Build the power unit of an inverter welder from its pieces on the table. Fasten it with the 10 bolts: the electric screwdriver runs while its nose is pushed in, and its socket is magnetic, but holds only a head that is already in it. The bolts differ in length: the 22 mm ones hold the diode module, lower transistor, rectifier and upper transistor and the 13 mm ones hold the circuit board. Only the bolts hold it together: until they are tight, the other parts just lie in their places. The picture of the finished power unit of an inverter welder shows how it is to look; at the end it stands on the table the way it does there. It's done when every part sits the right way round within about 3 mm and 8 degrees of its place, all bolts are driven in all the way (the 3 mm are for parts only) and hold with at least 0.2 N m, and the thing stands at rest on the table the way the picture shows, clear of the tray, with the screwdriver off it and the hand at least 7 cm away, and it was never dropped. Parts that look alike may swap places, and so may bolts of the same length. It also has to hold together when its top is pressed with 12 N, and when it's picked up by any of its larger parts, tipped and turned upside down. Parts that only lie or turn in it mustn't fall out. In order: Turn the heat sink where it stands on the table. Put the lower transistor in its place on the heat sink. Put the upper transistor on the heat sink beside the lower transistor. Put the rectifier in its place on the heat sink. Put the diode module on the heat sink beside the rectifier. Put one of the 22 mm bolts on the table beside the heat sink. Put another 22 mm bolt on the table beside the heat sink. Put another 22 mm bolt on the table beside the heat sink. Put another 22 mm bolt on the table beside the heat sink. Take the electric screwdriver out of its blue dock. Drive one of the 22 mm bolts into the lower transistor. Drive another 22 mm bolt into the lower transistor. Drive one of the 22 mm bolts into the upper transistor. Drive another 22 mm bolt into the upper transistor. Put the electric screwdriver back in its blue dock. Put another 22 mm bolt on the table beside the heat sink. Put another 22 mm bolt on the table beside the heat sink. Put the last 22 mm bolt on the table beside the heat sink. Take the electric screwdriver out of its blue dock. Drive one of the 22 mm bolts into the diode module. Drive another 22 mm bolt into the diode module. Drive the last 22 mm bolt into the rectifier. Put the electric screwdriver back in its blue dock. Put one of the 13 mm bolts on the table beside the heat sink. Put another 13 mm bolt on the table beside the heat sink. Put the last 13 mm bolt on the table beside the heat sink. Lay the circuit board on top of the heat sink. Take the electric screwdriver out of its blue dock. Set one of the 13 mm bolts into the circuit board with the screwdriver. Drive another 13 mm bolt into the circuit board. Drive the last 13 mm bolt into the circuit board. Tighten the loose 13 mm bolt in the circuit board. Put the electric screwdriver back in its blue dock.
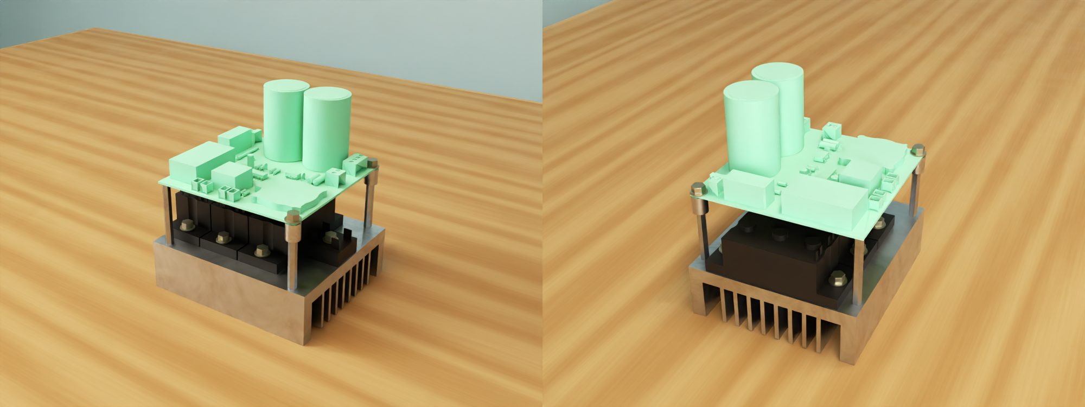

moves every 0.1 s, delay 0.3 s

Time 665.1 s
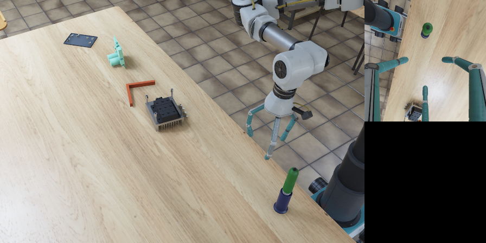C547 R570727436495600502406496466105t500441700i551529700m449529700e556663525

R530496478t500485500i513508500m487508500e499491472
R521497485500500499500e498487482
R512498492t500496500
hold
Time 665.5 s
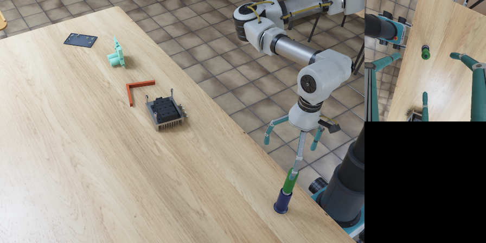C547 R584725423498600504406499466150t500418700i570541700m429540700e556664508

R503499499
hold
hold
hold
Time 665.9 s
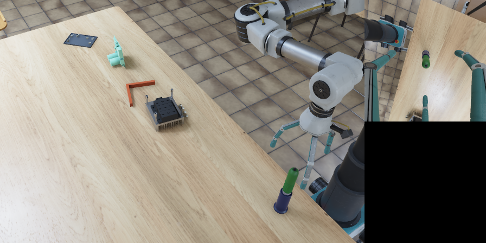C547 R589724419499600504406500466170t500409700i579546700m421546700e556661502

hold
Rt500499500i501500500m499501500
Rt500497500i502501500m498501500
Rt500496500i504502500m496502500
Rt500497500
Rt500498500
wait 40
R501501500
R500504500500500499500
R499507500
R499509500499500499500t500502501i498499501m502499501
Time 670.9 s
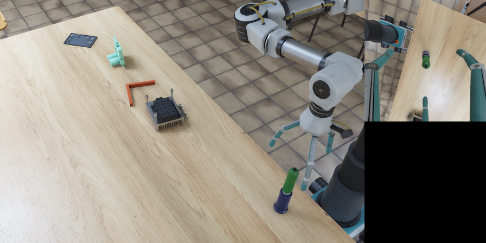C547 R590724419499600504406500466175t500403700i583548700m417548700e556661502

R499510500499500499500t500511503i486492504m514492504
R499511501498500499500t500521505i473484507m527484507
R499511501498500498500t500533506i457475506m543475506
R498513500t500528502i465480501m535480501
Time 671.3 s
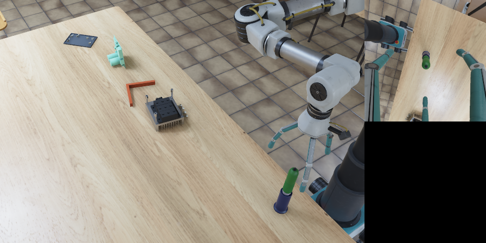C547 R589726419500600504406501466175t500404700i583548700m417548700e556662503

R498514500499500499500t500527499i467481496m533481496
R499518500499500499500t500514496i487492495m513492495
R500524500t500485494i528516494m472516494
R501529501t500485495i529517496m471517496
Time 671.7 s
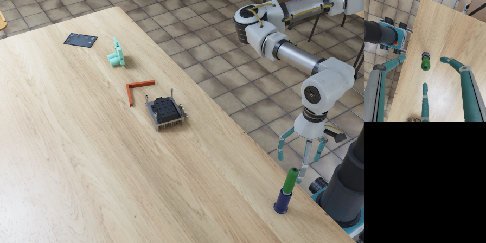C547 R588730419502600502406502466088t500439706i539523707m461523707e556665506

R502532500
R501534500t500509500i497498499m503498499e505514505
R501536499
R502537500t500504500i497498500m503498500
